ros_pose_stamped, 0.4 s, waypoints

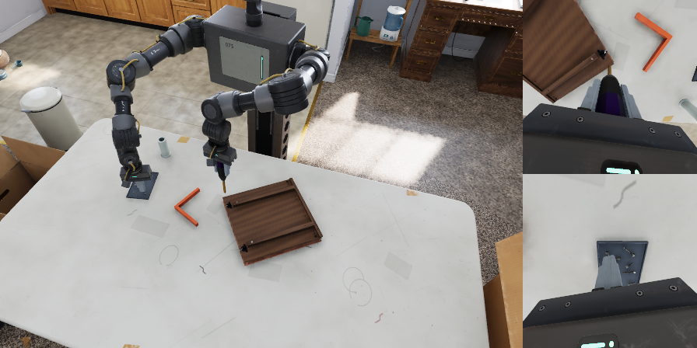R 613 -236 41, 0 0 -100, 56 -83 0, 0. L 497 96 212, 0 0 -100, -1 -100 0, 34. Base. Camera 1174 589 1166, -58 -28 -76, -45 89 1
right_pose: {position: {x: 0.6134, y: -0.2362, z: 0.0413}, orientation: {x: 0.955, y: 0.296, z: -0.001, w: 0.001}}
right_gripper: {position: 0.0000}
left_pose: {position: {x: 0.4971, y: 0.0963, z: 0.2119}, orientation: {x: -1.000, y: 0.003, z: 0.000, w: 0.001}}
left_gripper: {position: 0.0336}
base: {forward: 0.0000, left: 0.0000, turn_left: 0.000}

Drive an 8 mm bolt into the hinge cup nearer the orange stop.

right_pose: {position: {x: 0.6130, y: -0.2367, z: 0.0417}, orientation: {x: 0.955, y: 0.296, z: -0.002, w: -0.003}}
right_gripper: {position: 0.0005}
left_pose: {position: {x: 0.5021, y: 0.1196, z: 0.1937}, orientation: {x: -1.000, y: 0.003, z: 0.001, w: 0.002}}
left_gripper: {position: 0.0003}
base: {forward: 0.0000, left: 0.0000, turn_left: 0.001}
